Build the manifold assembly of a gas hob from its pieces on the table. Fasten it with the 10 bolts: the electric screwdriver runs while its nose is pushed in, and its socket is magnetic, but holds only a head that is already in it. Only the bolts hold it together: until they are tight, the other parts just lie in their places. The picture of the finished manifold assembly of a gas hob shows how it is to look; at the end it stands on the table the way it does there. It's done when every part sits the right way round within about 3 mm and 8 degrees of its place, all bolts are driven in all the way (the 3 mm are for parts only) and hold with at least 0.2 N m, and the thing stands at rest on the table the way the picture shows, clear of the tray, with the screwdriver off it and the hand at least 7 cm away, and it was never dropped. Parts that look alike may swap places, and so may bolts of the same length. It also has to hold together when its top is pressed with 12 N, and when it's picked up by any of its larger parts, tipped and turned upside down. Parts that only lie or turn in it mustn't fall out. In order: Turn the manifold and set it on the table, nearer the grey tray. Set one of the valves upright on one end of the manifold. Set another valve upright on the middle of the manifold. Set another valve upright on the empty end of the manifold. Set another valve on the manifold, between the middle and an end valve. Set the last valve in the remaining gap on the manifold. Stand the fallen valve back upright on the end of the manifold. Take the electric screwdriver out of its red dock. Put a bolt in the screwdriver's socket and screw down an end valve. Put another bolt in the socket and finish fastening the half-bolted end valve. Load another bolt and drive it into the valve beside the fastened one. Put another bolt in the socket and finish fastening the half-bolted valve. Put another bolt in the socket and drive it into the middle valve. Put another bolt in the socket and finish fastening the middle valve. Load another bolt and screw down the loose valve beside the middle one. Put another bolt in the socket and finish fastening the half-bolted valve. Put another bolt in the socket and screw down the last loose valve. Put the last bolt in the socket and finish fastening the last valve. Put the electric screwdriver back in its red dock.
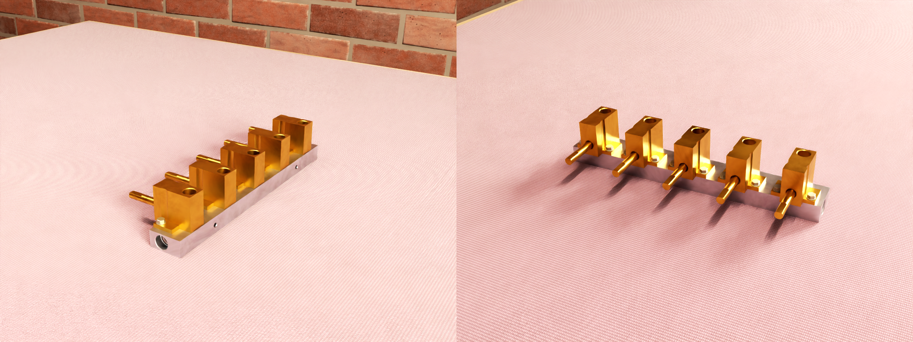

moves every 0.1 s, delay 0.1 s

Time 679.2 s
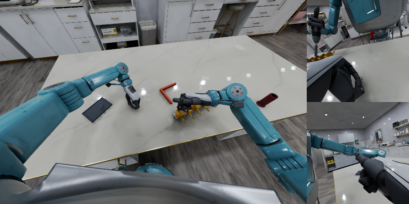C554 R518592295441556442421471553000t564596579i522532565m505529563e600593253 L471631332489594469416508553000t518459606i519446607m507455563e423569306

R470520477515490493500 L524502496496482503500
R471521476515490493500 L523502496496482504500
R471523475515490492500 L523501497497483504500
R471526475515490492500 L524502497497483504500i503513491
R471528476515490493500 L524503497497483504500
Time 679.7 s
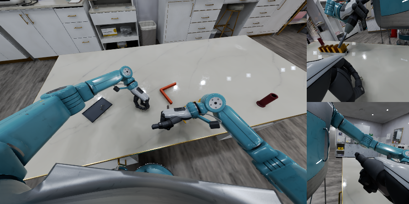C554 R503605283460576450409472530000t564596579i522532565m505529563e593597254 L484631330494591460403504523000t518459606i519446607m507455563e423572304

R473529478514490493500 L521504498497486503500
R476529480513491493500 L516504499498489502500t502488494
R480528486511493494500 L510506499499493501500
R484526493509494496500 L505507499
R491520501 L502505500500499500500i503513490
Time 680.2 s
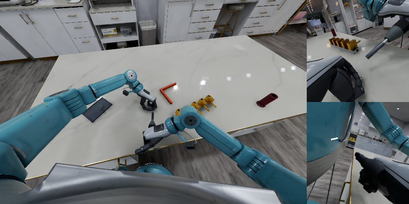C554 R491621274477590462403479509000t564596579i522532565m505529563e583601255 L493634329498589455400500503000t518458606i519446608m507455563e424575303

R497514506503499499500 L500503500
R500508506
R500504505 L499503500
R500501503
hold
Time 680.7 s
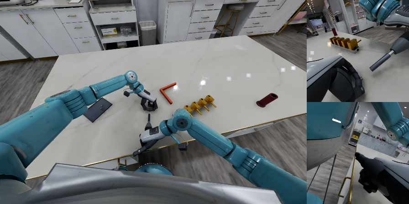C554 R489627276479591465402480507000t564596579i522532565m505529563e582601256 L493634329499589455400500502000t518458606i519446607m507455563e424575303

hold
Lt501489494
R500499500501500500500
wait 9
R500500502
R500502503502500500500
R499504505
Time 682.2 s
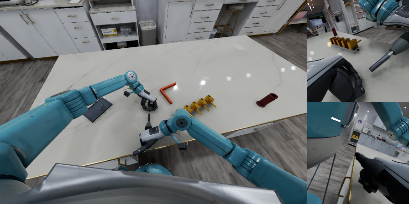C554 R489628276478591465402479507000t564596579i522532565m505529563e582601256 L493634329499589455400500502000t518458606i519446607m507455563e424575303

R500507508503500500500
R500508510503500500500
R500508510503501500500t496502500
R499507509503501500500t495502499
R500505509
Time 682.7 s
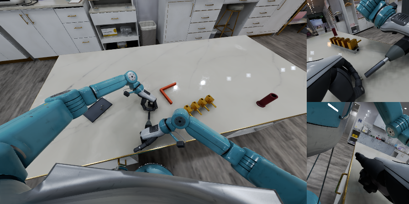C554 R489632281478592469402479507000t561597579i522532565m505529563e581601257 L493634329499589455400500502000t518458606i519446607m507455563e424575303

R500503508t496502499
R500502506t496502499
R501502505t496502499
R501502506 Li503513489
R501502507
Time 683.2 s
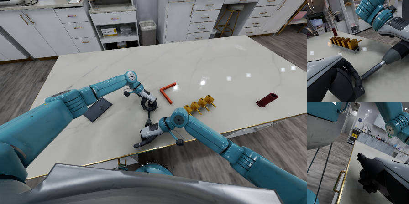C554 R489634283478593470402479506000t556600578i522532565m505529563e580601257 L493634330499590455400500502000t518458606i519446607m507455563e424575304

Rt499500500
R500501505t499500500
Lt501490495
hold
hold
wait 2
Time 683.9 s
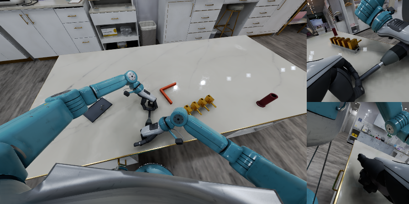C554 R489634284478593470402479506000t555600578i522532565m505529563e580601258 L493634330499589455400500502000t518459605i519446607m507455563e424575304

hold
hold
hold
hold
hold
Li503514489
hold
hold
hold
hold
hold
hold
hold
hold
hold
Lt501490496
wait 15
Li503514488
hold
hold
hold
hold
hold
hold
hold
hold
hold
hold
hold
hold
hold
Lt501493497i503512490
Lt500497499i501505497
R500499502 Lt500501500i500499500
R500498501 Lt500501500
R501498501 Lt500502500i500498500
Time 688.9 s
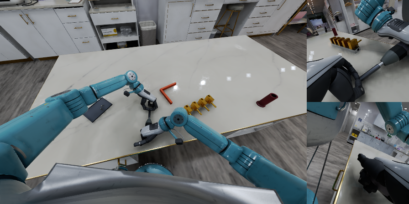C554 R489634284478593470402479506000t555600578i522532565m505529563e580601258 L493634330499589455400500502000t518459605i519445607m507455563e424575304

Lt501503501i500497501
R500499501 Lt500507503i499494501m500500501
Lt500511503i498491501m500501505
R500498500 L499501498t500513503i498490501m500500506
R500496498 L498497498t501512503i499492501m500500506e496496502
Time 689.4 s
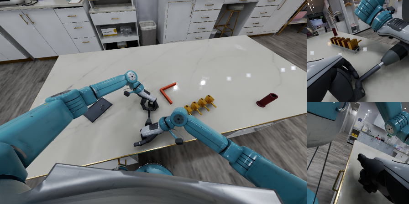C554 R489634284478593470402479506000t555600578i522532565m505529563e580601258 L494634329499589455400500502005t517466605i518437607m507456567e424575303

R500493495 L497491499t501509502m499500506
R501489492 L495481501500499500500t500499499i500502499m499501505
R502486490499500500500 L491473501501497501500t501488495i502510496m500500501
R506480494498501501500 L486470500502496501500t501479491i503517492m500500497
R510474499496502503500t499500500 L483472499502496501500t502478489i504519490
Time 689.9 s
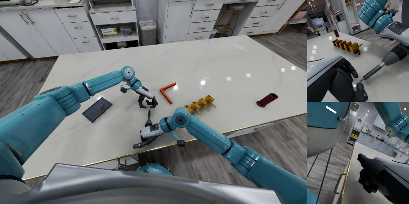C554 R490627280477592468403478508000t555600578i522532565m505529563e582601257 L490624329499590457400499499000t518463603i519443604m506456571e416570304

R518466507493504505500 L485478499502496501500t501488494i502510495m500500497
R526461513491505506500 L489485500t499511505i498491506m500500502
R530460517489506507500 L494493500500499500500t499511504
R529461518488506508500
R530463518488506508500 Lm500500502
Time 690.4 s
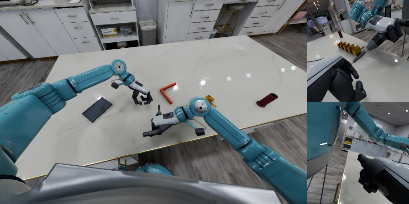C555 R502608286463582455407469521000t554600578i522532565m505529563e592596257 L485617329500591459400498495005t518467606i518438607m506457572e409567303

R532466519487507509500 Lt500502501m500500502
R535469520486507509500 Lm500500502
R536470520486507509500
R535471521486507509500
R535473521486507509500
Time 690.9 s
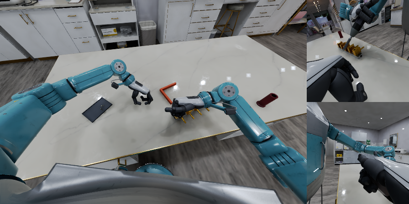C555 R520590296444561443417462542000t554600578i522532565m505529563e600591256 L485617329500591458400498495007t518469606i518437608m506457574e409567303

R536475522486507509500
R536476522486508509500
R536477522486508509500
R536479521486507509500
R536481521487507509500
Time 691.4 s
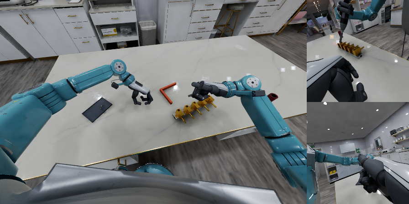C555 R538576307427533440431463562000t554600578i522532565m505529563e605587255 L485617329500591458400498495007t518469606i518437608m506457574e409567303

R535483521487507509500
R535486521486507508500
R536488520486507508500
R536490520486508509500
R536493520486508509500
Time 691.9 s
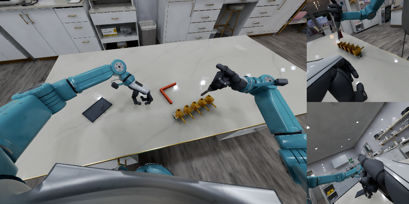C555 R557568318416504446447471580000t554600578i522532565m505529563e607585255 L485617329500591458400498495007t518469606i518437608m506457574e409567303

R535498520487507509500
R533503519487507509500
R527509517488506507500e495502505
R520514514491505505500
R511517509494503503500
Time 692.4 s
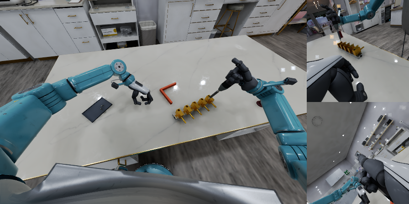C555 R573570328411480458461483591000t554600578i522532565m505529563e606585258 L485617329500591458400498495007t518469606i518437608m506457574e409567303

R504516504497502502500
R499513501 L499500499
R498509500
R499505500
hold
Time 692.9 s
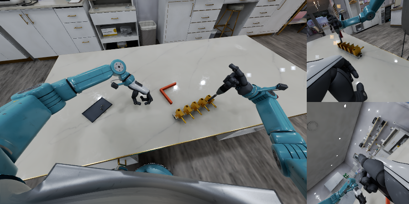C555 R574576329411477460463485592000t554600578i522532565m505529563e604586259 L485617329500591459400498495007t518469606i518437608m506457574e408567302

hold
hold
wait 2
R500499499500500499500
hold
hold
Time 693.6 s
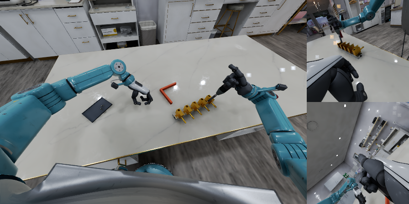C555 R574576329411477460463486592000t554600578i522532565m505529563e604586259 L485617329500591458400498495007t518469606i518437608m506457574e408567302

hold
hold
hold
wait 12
Lt500498500i500502500
R499501500500500500500 L495501501501502500500t500497499i500503499
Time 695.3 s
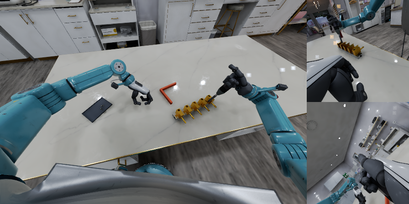C555 R574576329411477460463486592000t554600578i522532565m505529563e604586259 L485617329500591458400498495007t518469607i518437608m506457574e408567302

R498503500 L489502501502506499500t501491496i502508496m500500498
R497506500499499501500 L480503503504510498500t501486493i502512493m500500497e495496499
R498507500 L472503505505514497500t501488494i502511494m500500497
R498506500 L468504505506516496500t499506504i499495504m500500502
R499505500 L468506504506517497500t499508504m500500502
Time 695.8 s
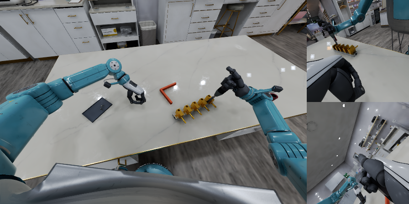C555 R573579329412475460462486592000t554600578i522532564m505529563e603587260 L473619331497594466401502514000t518459603i519446604m506457571e406566301

L469505504506517497500m500500502
R501501499 L469504504506517497500m500500501
R502501499 L468504504506517497500
R502501500 L468503504506517497500
R499500500500500498500 L469503504506517497500
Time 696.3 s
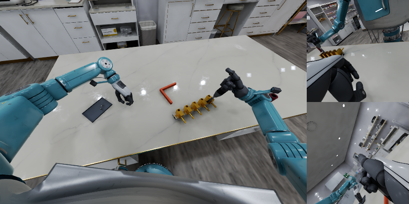C555 R573580329412475460462486592000t554600578i522532564m505529563e602587260 L456621334494597478410505544003t517466606i518440608m506457574e403565300

R496500500500500495500 L468505504506517497500e494494500
R490500500500500492500 L467507504506516497500
R485500501500500489500 L468507505506516497500
R481501501499500487500 L469506506506517497500
R479502501499500488500 L468506506506517497500
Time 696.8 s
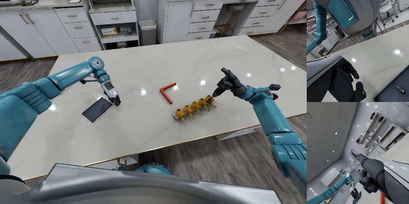C555 R567581329409487460460493592000t554600578i522532564m505529563e605586258 L440624337496599490428504569003t517466606i518440608m506457574e400563300

R483502500500500490500 L469505506506517497500
R488501500500501492500 L470504505506516497500
R494500500 L475504504505514498500
L482503502504510499500
L490502501502506499500
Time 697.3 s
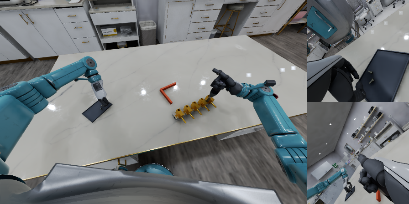C555 R561582330408496460460498592000t554600578i522532564m505529563e606586256 L426627340499600500449500586003t517466606i518440608m506457574e398562299

hold
hold
L500500500
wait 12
R500501500 L498503499
R500502500 L496507498
